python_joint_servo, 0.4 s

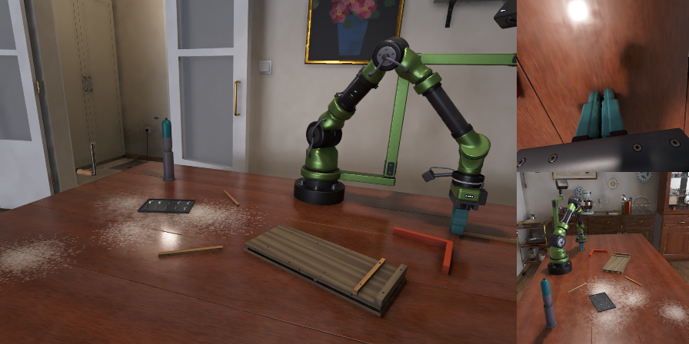R joints -50 36 25 109 -34 46 -11, 137 385 13, 0 1 -100, -100 5 0, 7. Camera 1030 119 371, -91 -30 -27, -32 95 3
arm.servo_j([-0.874, 0.631, 0.432, 1.894, -0.592, 0.809, -0.191])
arm.gripper.move(0.007)

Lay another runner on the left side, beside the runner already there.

arm.servo_j([-0.866, 0.609, 0.443, 1.892, -0.585, 0.836, -0.210])
arm.gripper.move(0.004)
